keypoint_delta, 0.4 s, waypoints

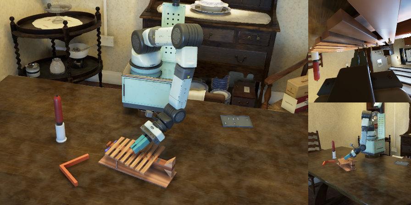R -42 983 1268, -72 51 -47, 57 4 -82, 6. Camera 1072, 2 51 86, 100 -4 0

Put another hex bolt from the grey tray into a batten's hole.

R500504500503500495496500505
